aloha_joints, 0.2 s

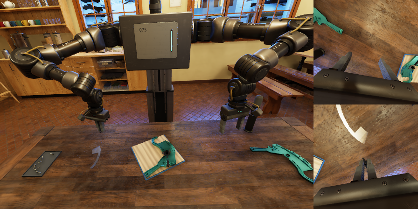R joints 77 48 -116 130 -70 -29 3, 317 -319 91, -3 -6 -100, -22 -97 6, 10. L joints 89 51 -117 123 -67 -15 -4, 392 335 143, 0 1 -100, 29 -96 0, 80. Torso joints 814. Base. Camera 913 33 572, -87 -5 -49, -3 100 -5
[1.561, 0.899, -2.042, 2.155, -1.173, -0.266, -0.070, 0.73, 1.338, 0.831, -2.027, 2.265, -1.227, -0.498, 0.053, 0.09, 0.814, 0.000, 0.000, 0.000]

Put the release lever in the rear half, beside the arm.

[1.551, 0.898, -2.044, 2.147, -1.166, -0.272, -0.078, 0.73, 1.342, 0.667, -2.030, 2.248, -1.249, -0.488, 0.516, 0.07, 0.818, 0.000, 0.000, 0.000]
